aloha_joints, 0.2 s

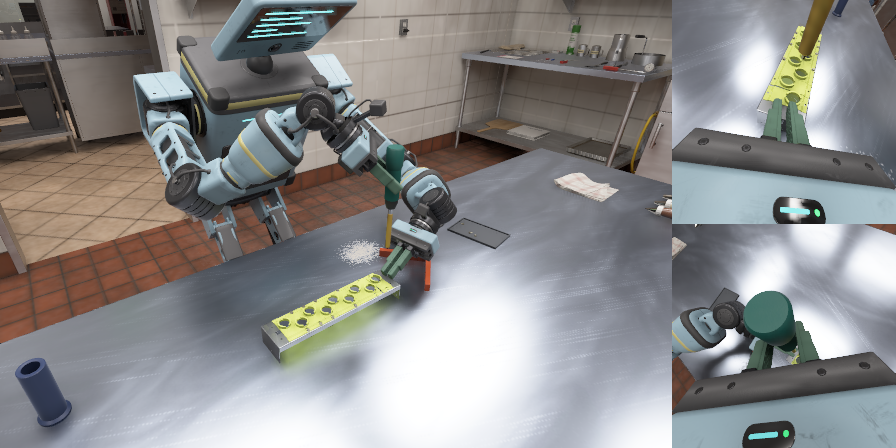R joints 104 12 -44 83 59 -81 4, 659 7 280, 47 56 -69, 76 -64 0, 29. L joints 84 18 -47 63 98 -59 116, 654 17 59, 15 -87 -46, -99 -17 0, 8. Torso joints 352. Base. Camera 1175 -518 601, -70 52 -49, 60 80 0
[1.460, 0.306, -0.819, 1.106, 1.714, -1.037, 2.033, 0.08, 1.810, 0.204, -0.764, 1.455, 1.027, -1.419, 0.073, 0.27, 0.352, 0.000, 0.000, 0.000]

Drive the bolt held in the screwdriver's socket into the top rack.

[1.454, 0.302, -0.817, 1.096, 1.714, -1.035, 2.020, 0.08, 1.811, 0.205, -0.764, 1.457, 1.026, -1.420, 0.074, 0.00, 0.352, 0.000, 0.000, 0.000]
